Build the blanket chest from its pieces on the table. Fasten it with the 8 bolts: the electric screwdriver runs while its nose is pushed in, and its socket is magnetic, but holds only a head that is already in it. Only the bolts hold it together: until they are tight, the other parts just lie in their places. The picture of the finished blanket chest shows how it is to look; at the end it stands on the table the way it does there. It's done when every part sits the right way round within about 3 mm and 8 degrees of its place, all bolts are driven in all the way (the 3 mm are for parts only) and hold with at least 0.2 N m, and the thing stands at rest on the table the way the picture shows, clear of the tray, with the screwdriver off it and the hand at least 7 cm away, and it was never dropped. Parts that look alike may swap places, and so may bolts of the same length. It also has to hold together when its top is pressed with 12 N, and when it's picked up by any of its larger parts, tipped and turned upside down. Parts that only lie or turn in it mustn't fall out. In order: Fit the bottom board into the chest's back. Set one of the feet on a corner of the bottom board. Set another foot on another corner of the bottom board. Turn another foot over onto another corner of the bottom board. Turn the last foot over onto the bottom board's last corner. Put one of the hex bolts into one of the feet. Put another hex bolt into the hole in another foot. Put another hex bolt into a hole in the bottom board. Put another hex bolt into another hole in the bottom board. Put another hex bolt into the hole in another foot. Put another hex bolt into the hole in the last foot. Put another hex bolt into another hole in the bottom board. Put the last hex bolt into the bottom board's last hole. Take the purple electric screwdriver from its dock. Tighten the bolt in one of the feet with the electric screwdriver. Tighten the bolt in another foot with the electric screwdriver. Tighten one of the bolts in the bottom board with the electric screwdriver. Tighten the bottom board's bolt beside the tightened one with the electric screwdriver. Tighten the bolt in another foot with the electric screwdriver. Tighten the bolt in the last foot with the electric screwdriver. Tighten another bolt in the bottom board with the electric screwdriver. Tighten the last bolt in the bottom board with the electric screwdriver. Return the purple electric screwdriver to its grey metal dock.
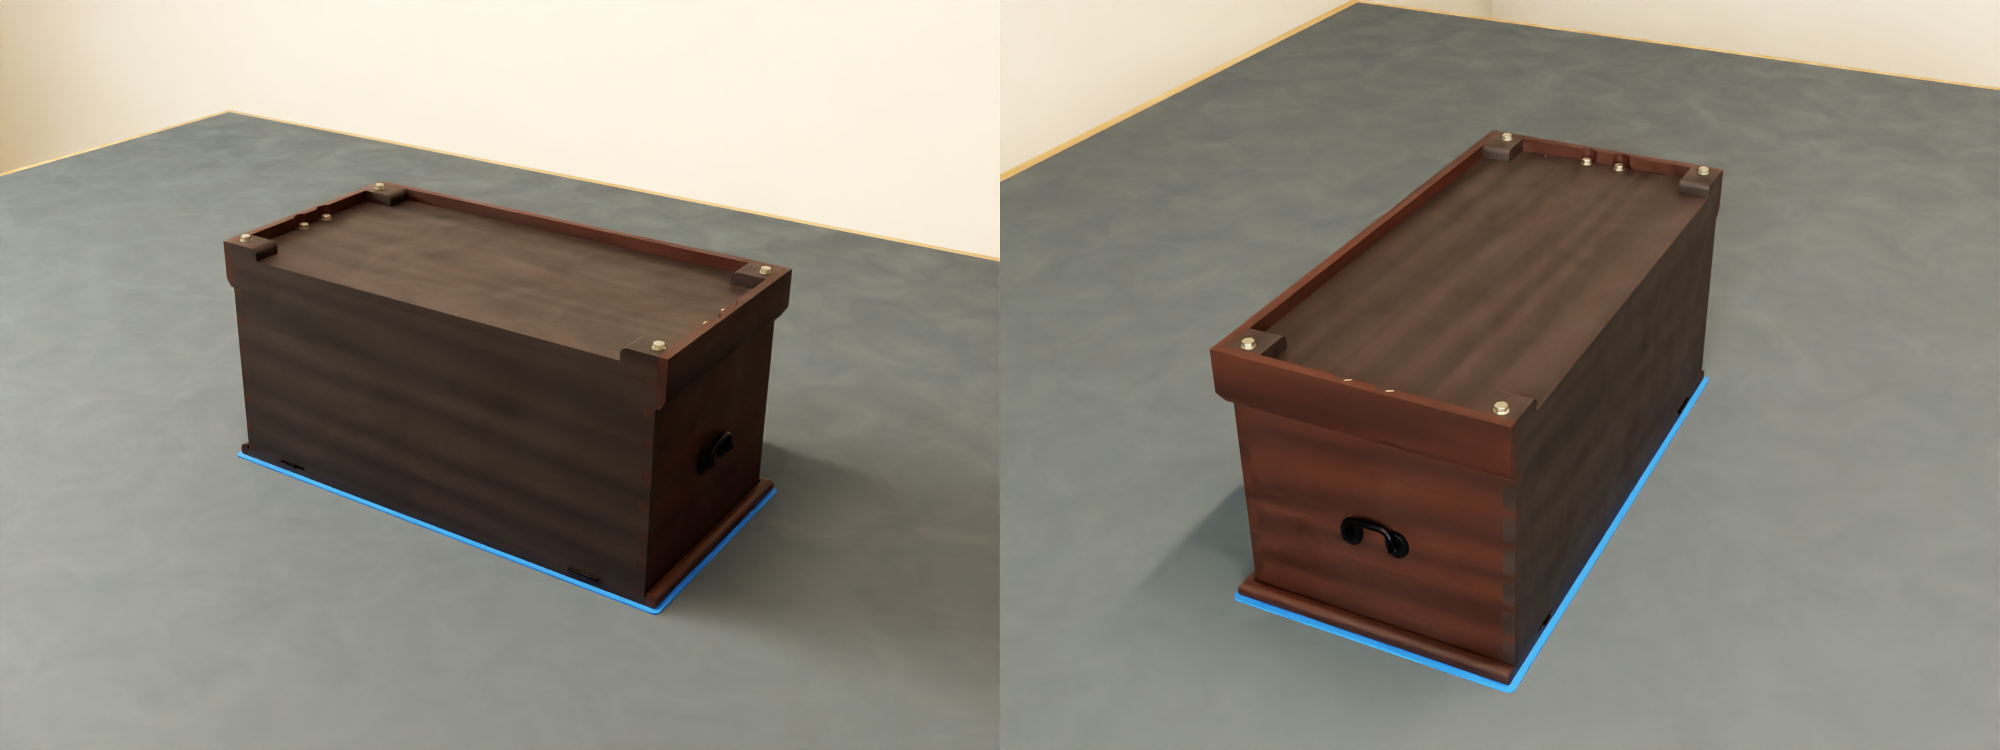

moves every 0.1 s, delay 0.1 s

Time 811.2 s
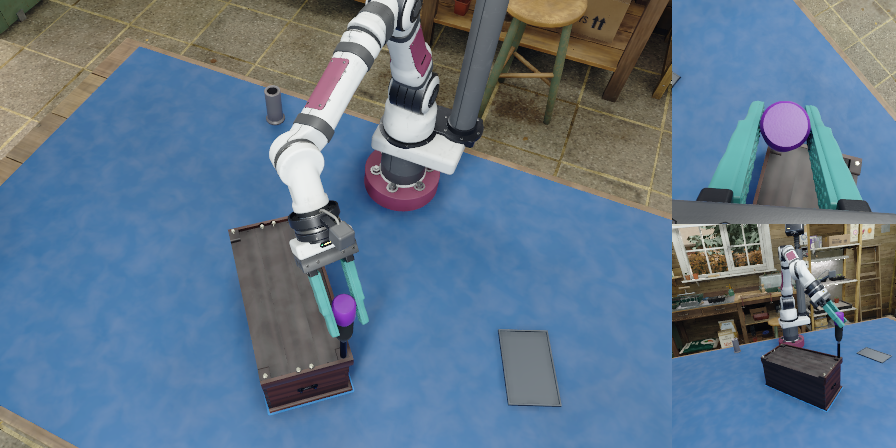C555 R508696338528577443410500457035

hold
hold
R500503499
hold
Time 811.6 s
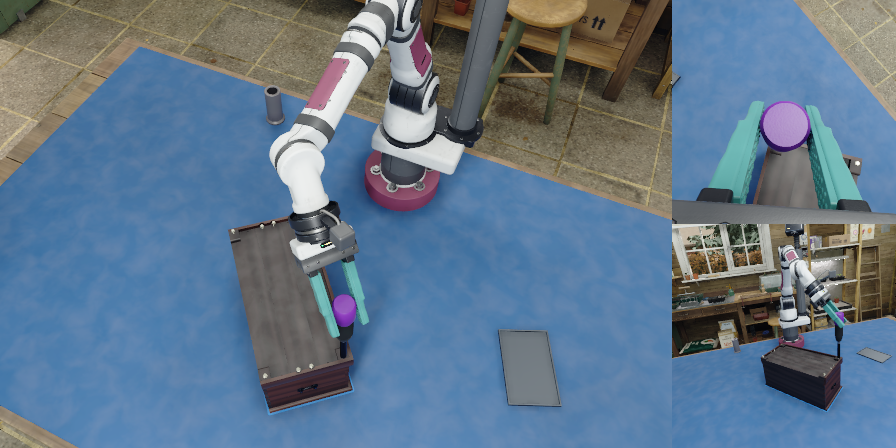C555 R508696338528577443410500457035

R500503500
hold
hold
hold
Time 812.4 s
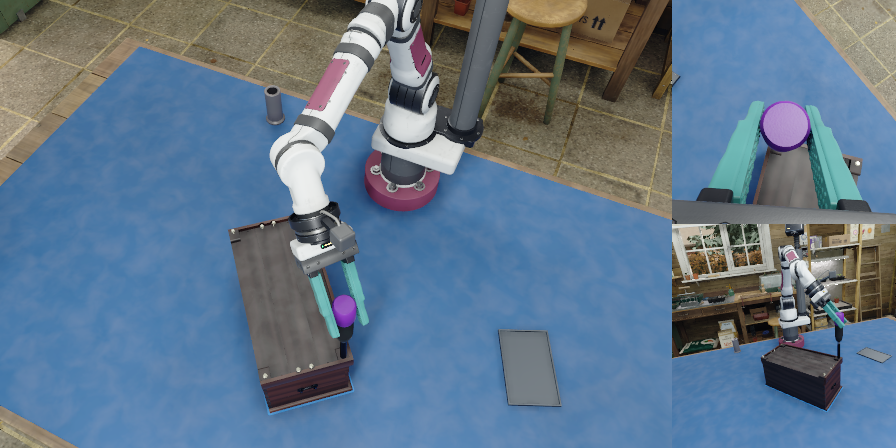C555 R508697338528577443410500457035

hold
hold
hold
hold
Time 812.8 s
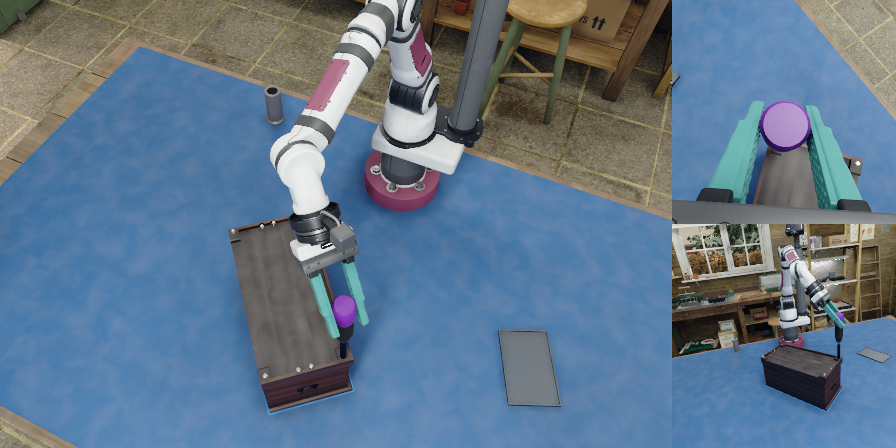C555 R508697338528577443410500457035

hold
hold
R500503500
hold
hold
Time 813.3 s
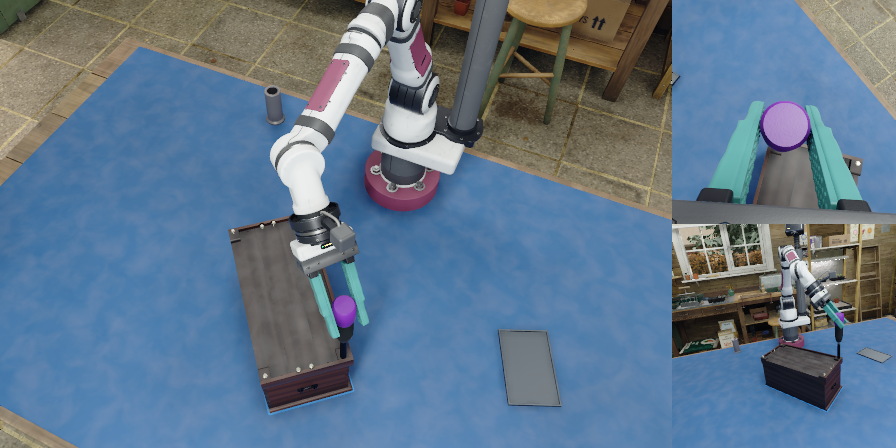C555 R508697338528577443410500457035

R500503500
hold
hold
R500503500
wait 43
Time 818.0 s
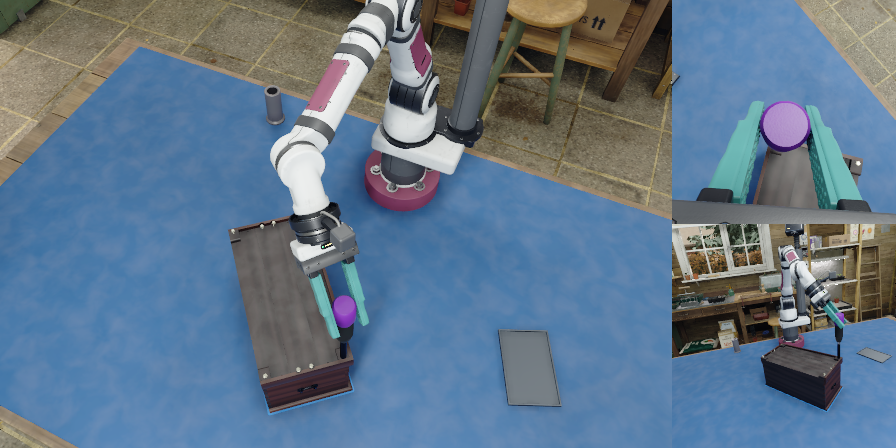C555 R508697338528577443410500457035

hold
hold
hold
hold
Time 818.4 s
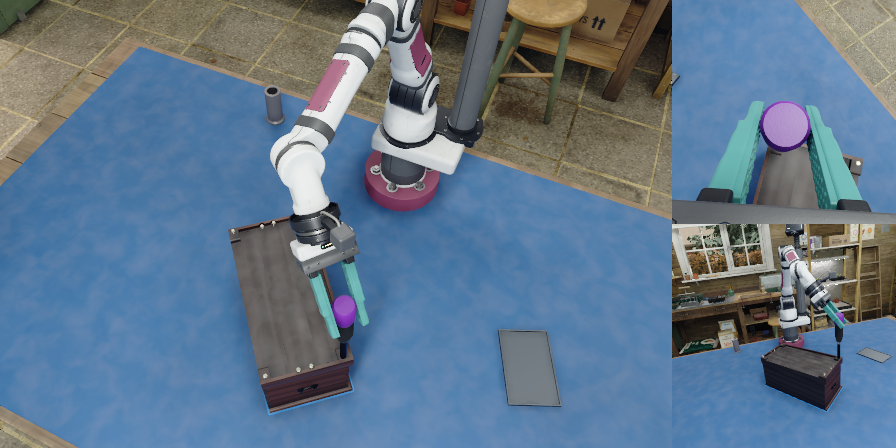C555 R508697338528577443410500457035

hold
hold
hold
hold
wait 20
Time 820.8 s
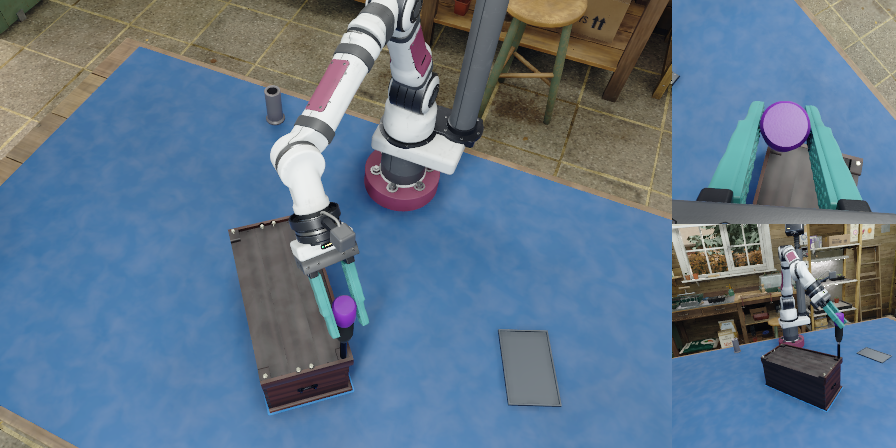C555 R508697338528577443410500457035

hold
hold
hold
hold
hold
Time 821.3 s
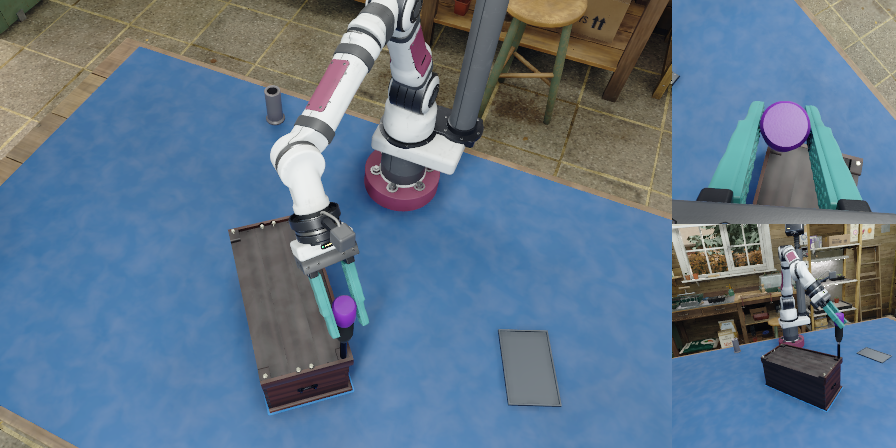C555 R508697338528577443410500457035

hold
hold
hold
hold
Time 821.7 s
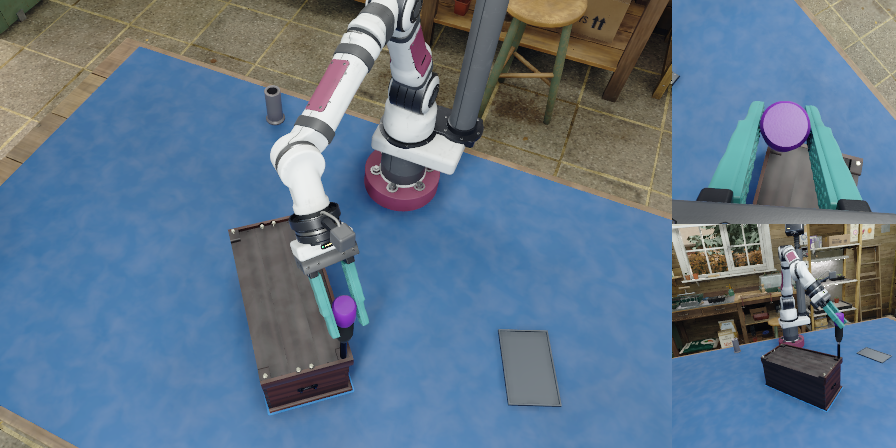C555 R508697338528577443410500457035

hold
hold
hold
hold
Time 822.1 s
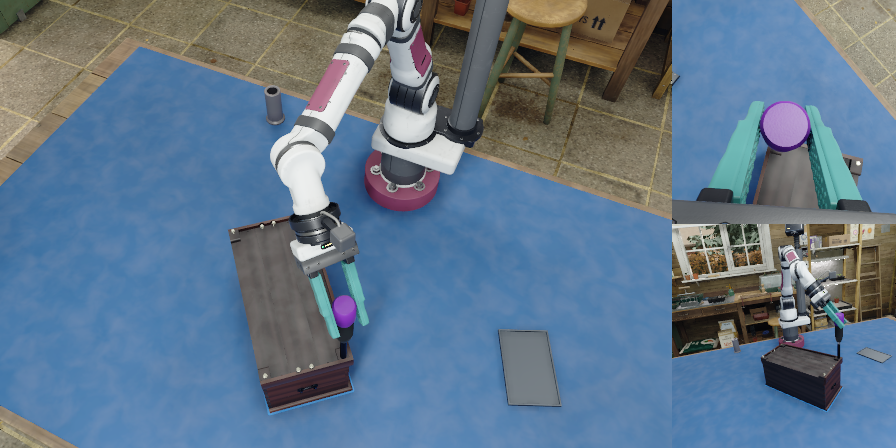C555 R508697338528577443410500457035

hold
hold
hold
hold
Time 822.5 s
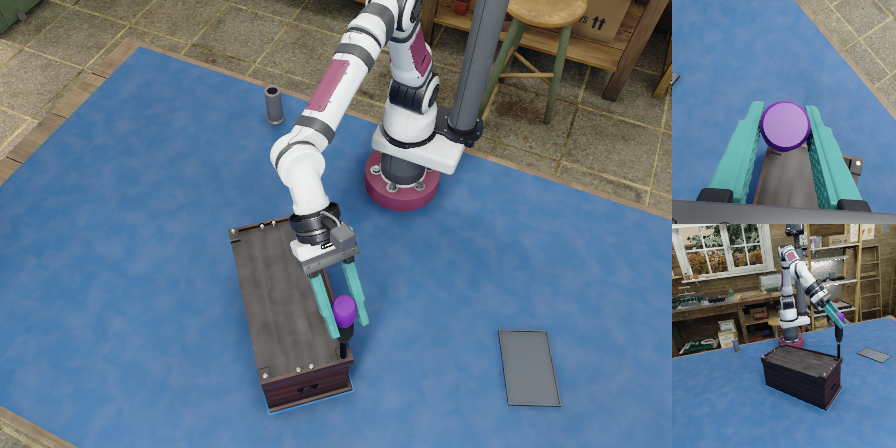C555 R508697338528577443410500457035

hold
hold
hold
hold
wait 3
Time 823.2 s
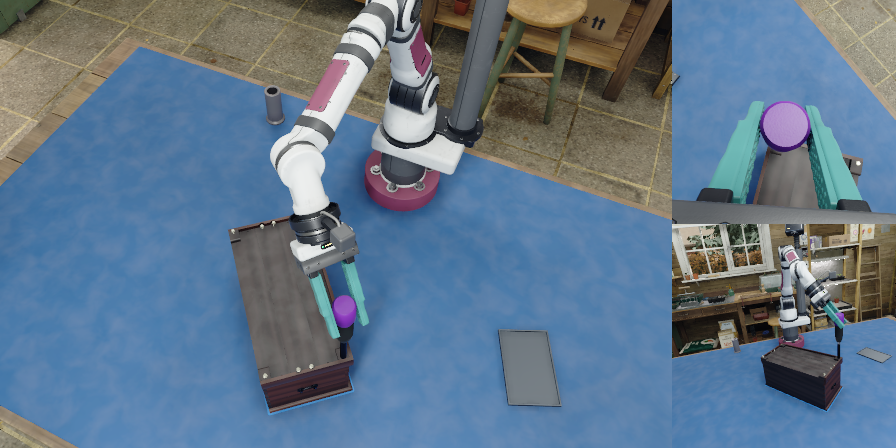C555 R508697338528577443410500457035

hold
hold
hold
hold
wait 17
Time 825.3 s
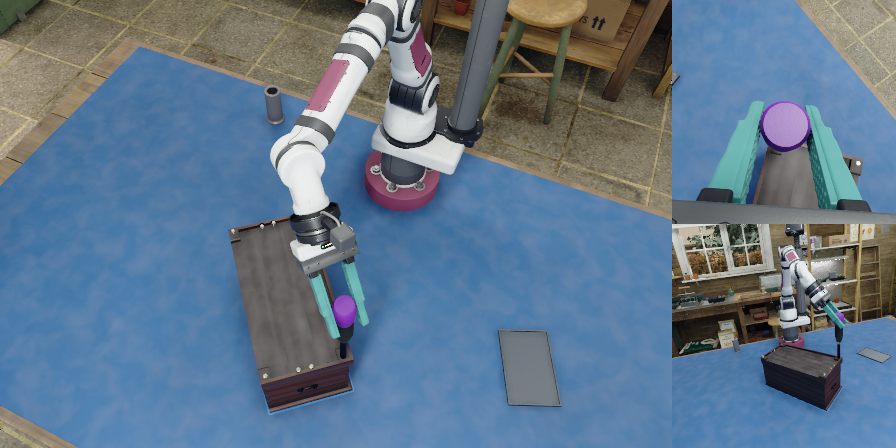C555 R508697338528577443410500457035

hold
hold
hold
hold
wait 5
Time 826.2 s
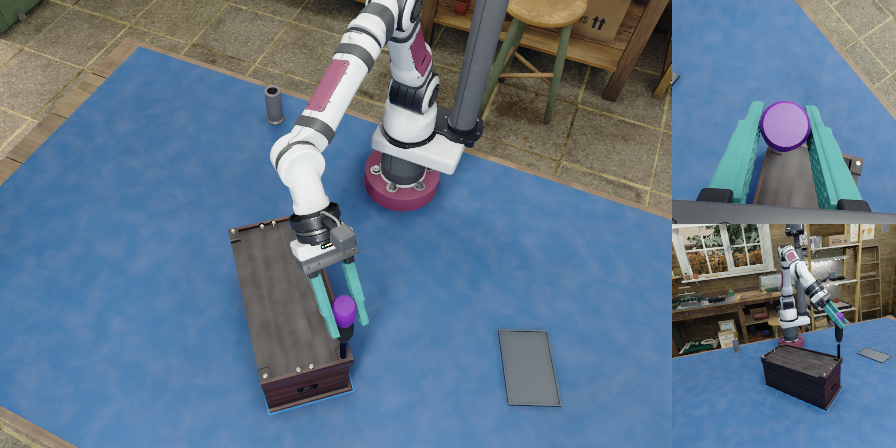C555 R508697338528577443410500457035

hold
hold
hold
hold
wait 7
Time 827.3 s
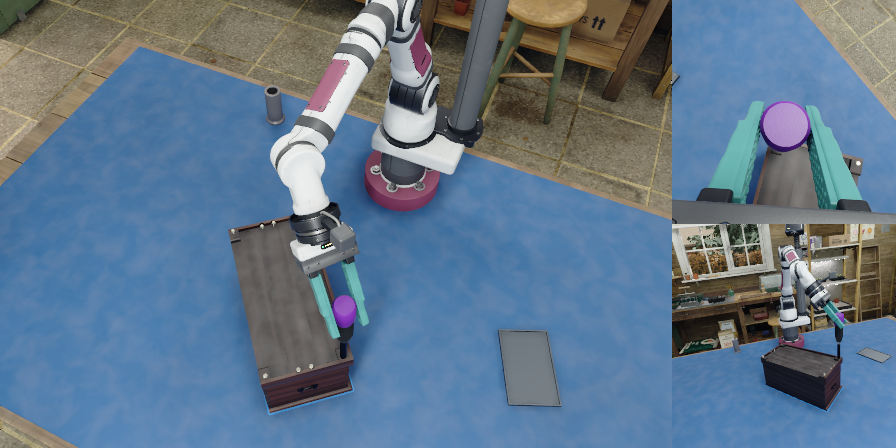C555 R508697338528577443410500457035

hold
hold
hold
hold
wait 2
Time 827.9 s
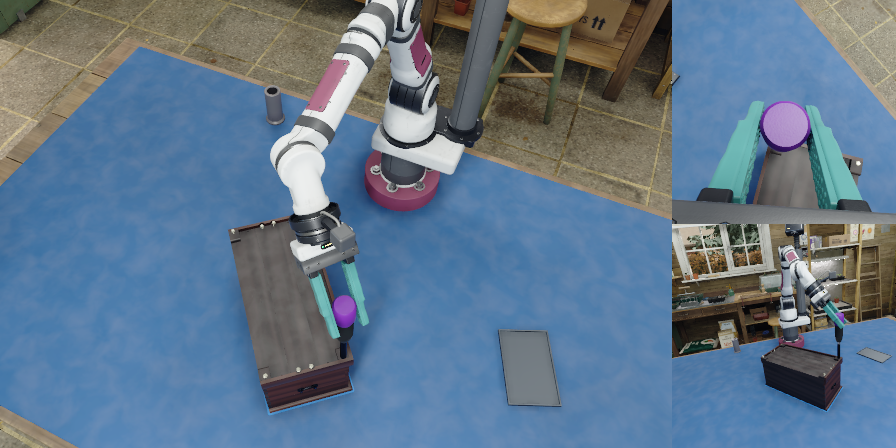C555 R508697338528577443410500457035

hold
hold
hold
hold
